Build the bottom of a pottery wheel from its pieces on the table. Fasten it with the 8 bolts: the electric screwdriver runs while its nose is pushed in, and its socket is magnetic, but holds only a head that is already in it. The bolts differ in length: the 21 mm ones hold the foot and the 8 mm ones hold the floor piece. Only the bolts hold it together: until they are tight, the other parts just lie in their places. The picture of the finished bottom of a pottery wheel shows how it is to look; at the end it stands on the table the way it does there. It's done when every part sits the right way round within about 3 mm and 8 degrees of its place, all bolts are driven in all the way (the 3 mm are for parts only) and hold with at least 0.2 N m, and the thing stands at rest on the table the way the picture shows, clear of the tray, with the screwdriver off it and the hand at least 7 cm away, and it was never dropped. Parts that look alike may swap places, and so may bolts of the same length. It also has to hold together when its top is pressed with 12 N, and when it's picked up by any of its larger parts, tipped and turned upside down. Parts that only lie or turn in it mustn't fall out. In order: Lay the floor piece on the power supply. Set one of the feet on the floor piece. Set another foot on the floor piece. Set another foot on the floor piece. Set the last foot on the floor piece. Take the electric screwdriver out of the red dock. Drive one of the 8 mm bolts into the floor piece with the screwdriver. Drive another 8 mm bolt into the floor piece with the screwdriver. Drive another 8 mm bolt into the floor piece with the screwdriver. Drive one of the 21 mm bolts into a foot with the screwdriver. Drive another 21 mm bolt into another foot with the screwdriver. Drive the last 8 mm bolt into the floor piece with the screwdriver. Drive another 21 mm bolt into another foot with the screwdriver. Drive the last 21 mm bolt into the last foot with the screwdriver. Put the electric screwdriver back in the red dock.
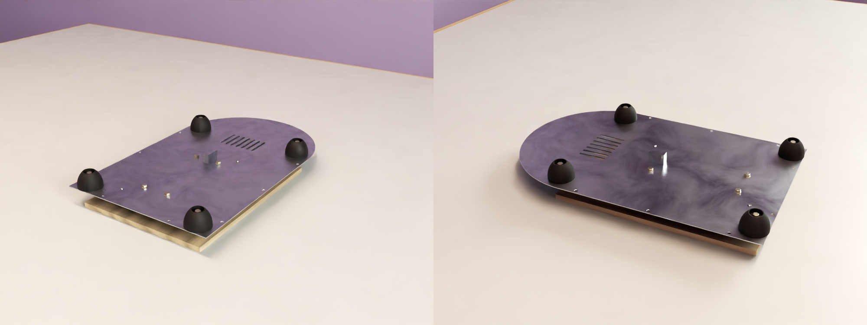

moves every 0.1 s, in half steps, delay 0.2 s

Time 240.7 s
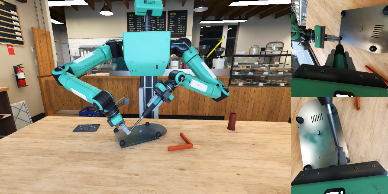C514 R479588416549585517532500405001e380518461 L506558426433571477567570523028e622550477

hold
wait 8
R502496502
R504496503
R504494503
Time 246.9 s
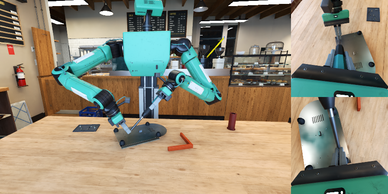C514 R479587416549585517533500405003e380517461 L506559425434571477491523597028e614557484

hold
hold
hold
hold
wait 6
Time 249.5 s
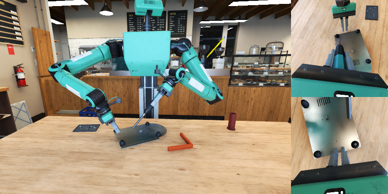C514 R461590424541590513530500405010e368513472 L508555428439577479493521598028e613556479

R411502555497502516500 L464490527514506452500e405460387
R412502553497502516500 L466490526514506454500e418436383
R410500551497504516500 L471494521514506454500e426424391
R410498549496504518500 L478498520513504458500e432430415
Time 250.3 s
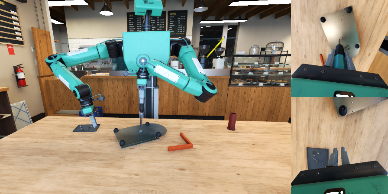C514 R421590447518598505525501403010e348497503 L495554437499600499508501600028e580536437

R410498553496502518500 L499518504e506486491
R414500550497504516500 L500512500e506486491
R426498544495504513500 L502508500e506484489
R444496534496502511500
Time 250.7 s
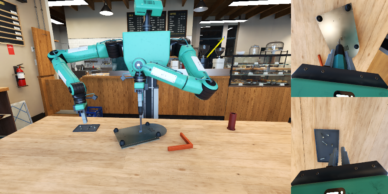C514 R402591457507600502523501403010e344488518 L493559438501600500508500600028e581533435

R465496523 L504500503
R481498514499502504500
R491498506 L502498500
R499498504500500502500
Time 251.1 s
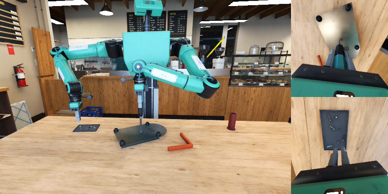C514 R392590463501600500521500402010e343484524 L493560438500600500508500600028e582532434

hold
L502496502
R502498500
hold
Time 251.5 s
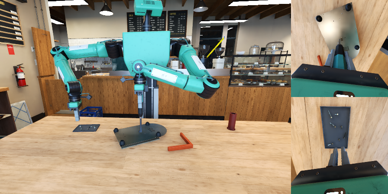C514 R390590464500600500521500402010e343484525 L493560438501600500508500600028e582532434

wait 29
L502498502e501488494
L504500501e504482489
L504502501e507480487
L504506503e504482489
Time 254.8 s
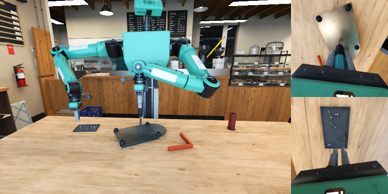C514 R390590464500600500521500402010e343484525 L493560438501600499508501600028e582531434

L502504502e502480488
L502504502e502482490
L502494502e497506504
hold
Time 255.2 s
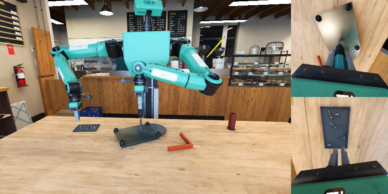C514 R390590464500600500521500402010e343484525 L494562438501600500508500600028e584527432

hold
hold
L502498500
hold
hold
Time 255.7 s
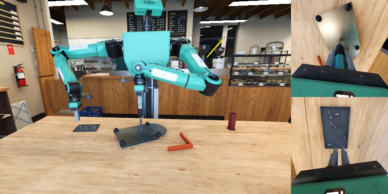C514 R390590464500600500521500402010e343484525 L494561438500600500508500600028e583528432

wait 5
L504498503
hold
L504498503
hold
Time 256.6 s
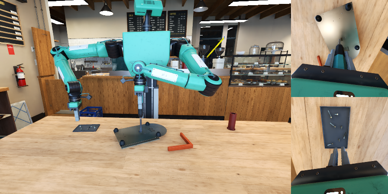C514 R390590464500600500521500402010e343484525 L494561438501600500508500600028e584528432

L502500500
hold
hold
hold
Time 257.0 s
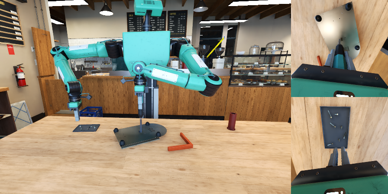C514 R390590464500600500521500402010e343484525 L494562438500600500508500600028e584528432

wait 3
L502498502
hold
hold
L502498500
hold
hold
L502498502
hold
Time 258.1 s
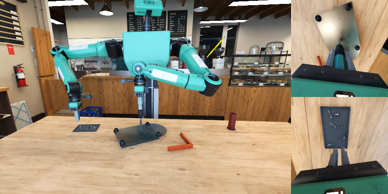C514 R390590464500600500521500402010e343484525 L494562438501600500508500600028e584529433

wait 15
L502500500
L502502500
L502506500
L502510502
hold
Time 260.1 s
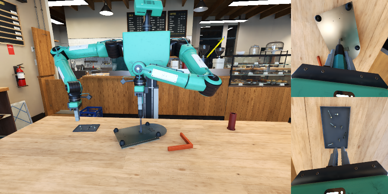C514 R390590464500600500521500402010e343484525 L494562438501600500508500600028e584529433

hold
L502506500
hold
hold
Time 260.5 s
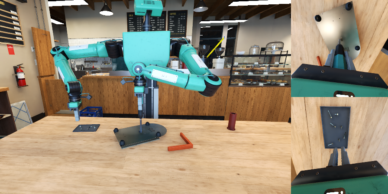C514 R390590464500600500521500402010e343484525 L494563438501600500508500600028e584529433

hold
hold
hold
hold
